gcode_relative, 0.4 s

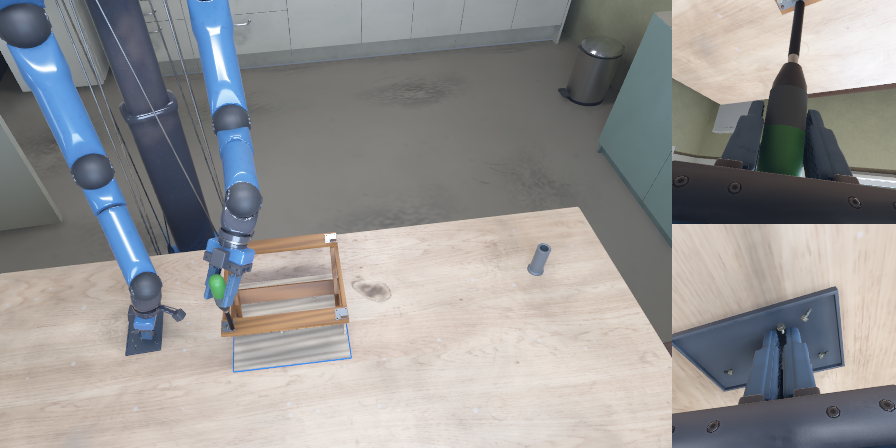R 499 -243 778, -11 -24 -97, 91 -42 0, 8. L 722 -44 1104, 37 -53 -76, 82 58 0, 38. Base. Camera 1428 -93 2051, -60 29 -74, 46 89 -3

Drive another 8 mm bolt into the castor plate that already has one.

T1 G91 G1 X0.0 Y0.0 Z0.0 A0.0 B0.0 C0.0 S0.0
T2 G91 G1 X0.2 Y-0.2 Z-2.7 A0.0 B0.0 C0.0 S28.6
